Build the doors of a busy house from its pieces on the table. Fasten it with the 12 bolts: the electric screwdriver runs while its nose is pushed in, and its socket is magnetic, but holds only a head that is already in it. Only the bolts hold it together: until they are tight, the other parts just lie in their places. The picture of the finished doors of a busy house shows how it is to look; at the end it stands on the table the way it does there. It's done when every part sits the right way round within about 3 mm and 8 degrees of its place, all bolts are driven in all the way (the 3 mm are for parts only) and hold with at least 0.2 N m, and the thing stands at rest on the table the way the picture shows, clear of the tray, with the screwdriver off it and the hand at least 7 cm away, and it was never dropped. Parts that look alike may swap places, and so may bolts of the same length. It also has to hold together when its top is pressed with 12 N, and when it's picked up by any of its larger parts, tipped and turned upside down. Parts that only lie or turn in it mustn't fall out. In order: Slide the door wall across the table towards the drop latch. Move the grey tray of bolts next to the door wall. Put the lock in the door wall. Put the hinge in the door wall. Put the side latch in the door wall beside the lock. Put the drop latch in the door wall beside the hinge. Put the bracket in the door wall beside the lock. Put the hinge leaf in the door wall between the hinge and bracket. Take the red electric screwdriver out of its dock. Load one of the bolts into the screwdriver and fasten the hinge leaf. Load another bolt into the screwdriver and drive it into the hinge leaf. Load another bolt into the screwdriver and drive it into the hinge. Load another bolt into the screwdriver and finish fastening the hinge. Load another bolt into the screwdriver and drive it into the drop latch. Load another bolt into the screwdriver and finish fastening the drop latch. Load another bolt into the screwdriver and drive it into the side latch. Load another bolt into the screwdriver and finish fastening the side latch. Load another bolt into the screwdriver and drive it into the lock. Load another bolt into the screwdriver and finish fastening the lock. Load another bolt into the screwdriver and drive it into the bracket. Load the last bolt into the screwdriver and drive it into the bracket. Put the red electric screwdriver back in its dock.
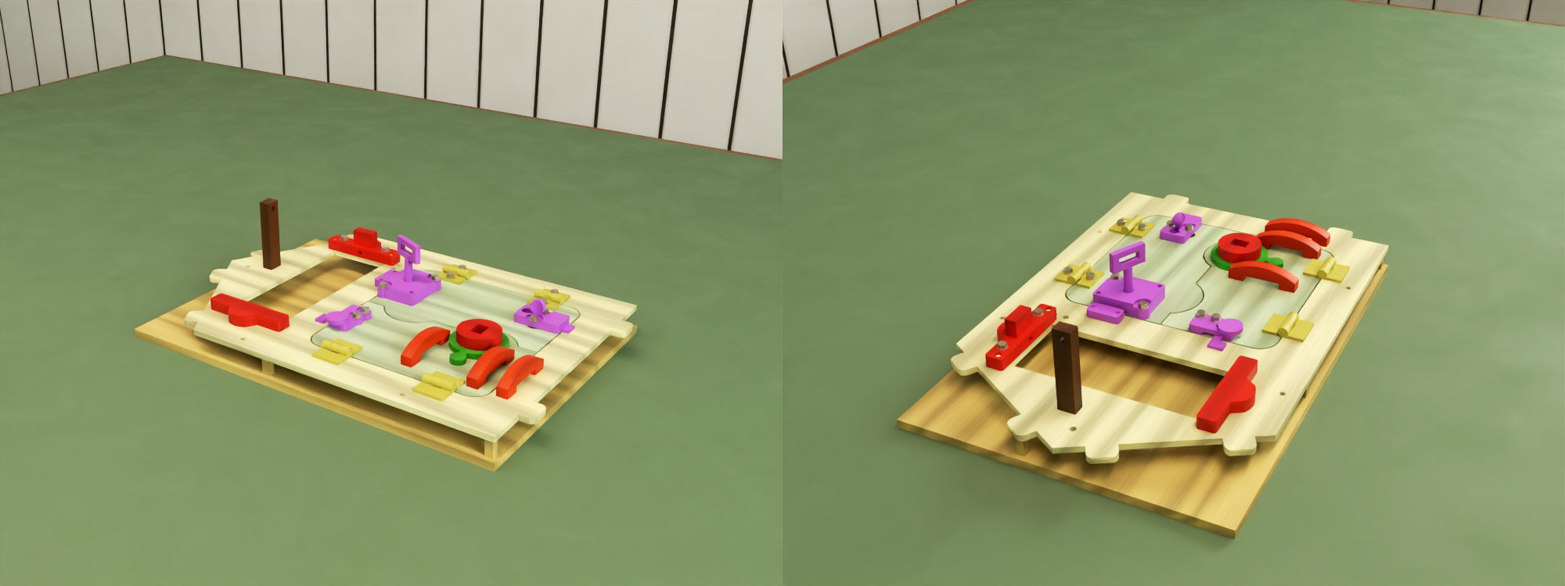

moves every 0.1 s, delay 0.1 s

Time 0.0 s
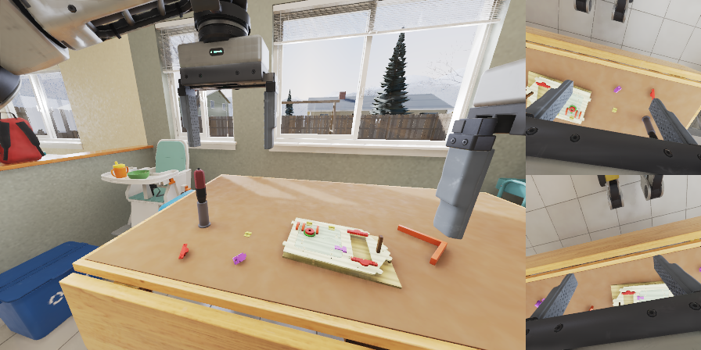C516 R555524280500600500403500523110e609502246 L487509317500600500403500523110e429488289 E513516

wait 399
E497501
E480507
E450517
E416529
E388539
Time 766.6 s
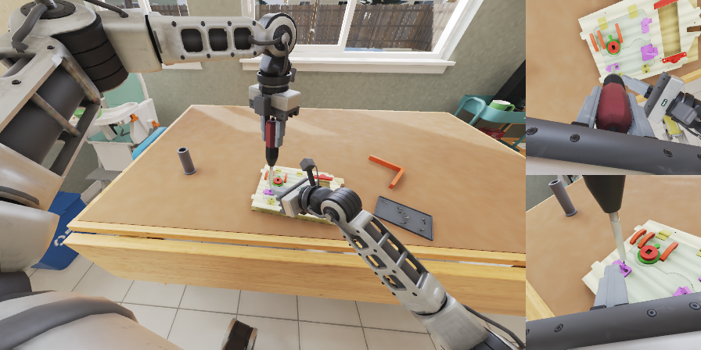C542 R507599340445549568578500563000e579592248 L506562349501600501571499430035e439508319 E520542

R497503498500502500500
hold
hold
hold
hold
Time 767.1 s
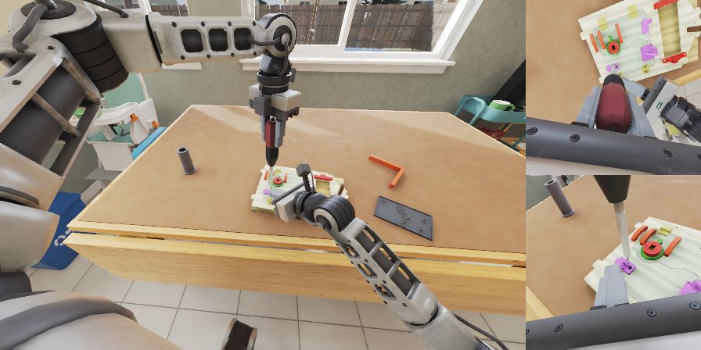C542 R505600340447548570580500561000e576594246 L506562349501600501571499430035e439509319 E520542

hold
hold
hold
hold
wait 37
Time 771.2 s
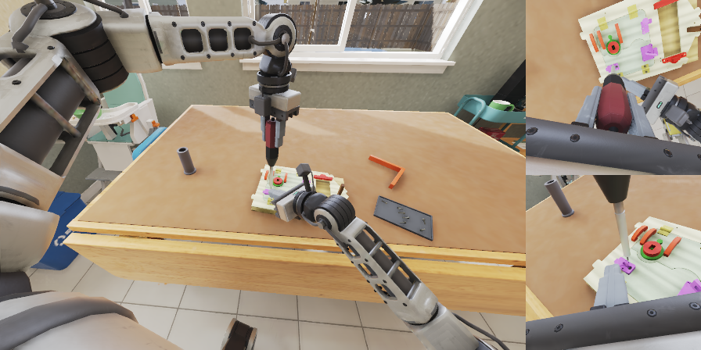C542 R506600340447548570580500561000e576594246 L506562349502600501571499430035e439509319 E520542

hold
hold
hold
hold
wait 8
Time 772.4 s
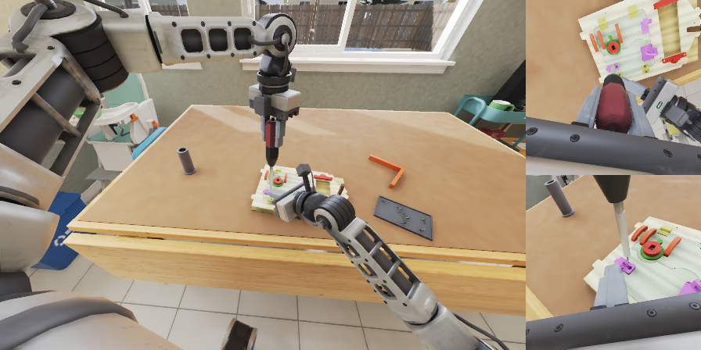C542 R506600340447548570580500561000e576594246 L506562349502600501571499430035e439509319 E520542

hold
hold
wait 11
R496503505
R491506512
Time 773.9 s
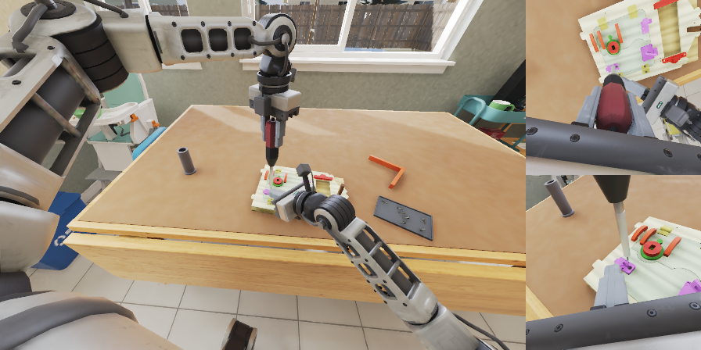C542 R505600340447548570580500561000e576594246 L506562349502600501571499430035e439509319 E520542

R487507515
R488506516 L500499500
R492505512 L500500500
R496506506 L500502500
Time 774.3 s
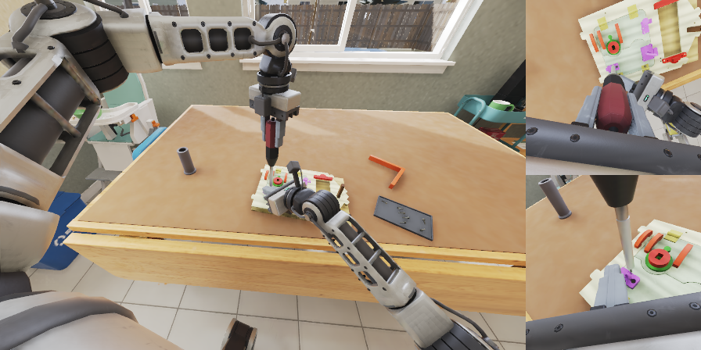C542 R500603347447548569579500561000e571593251 L506562349502600501571499430035e439509319 E520542

R499506502 L500503500
R500505501 L500503500
R500504500 L500502500
R500504500 L500502500
